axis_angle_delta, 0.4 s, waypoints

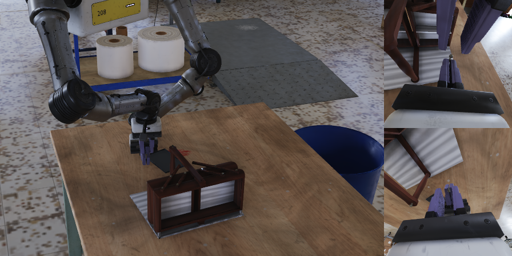R 278 -55 184, 0 0 -100, -62 -79 0, 20. L 259 -41 126, 75 -58 -31, -61 -79 0, 2. Base. Camera 1549 -1257 1174, -59 66 -46, 74 67 2

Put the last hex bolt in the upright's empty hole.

right position: -0.1 0.0 -2.3
left gripper: 0.4
base: 0.0 0.0 0.0
